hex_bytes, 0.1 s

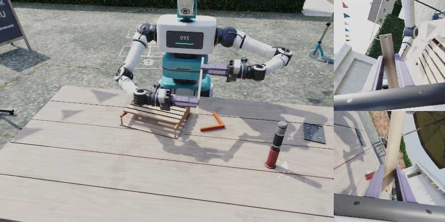R 133 657 1036, 99 1 -16, -7 -87 -49, 25. L 177 563 1197, -99 -1 16, 7 87 49, 25. Base. Camera 875, 0 56 83, 100 0 0

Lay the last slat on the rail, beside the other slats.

800800800800800800E13800800800800800800A91800800800
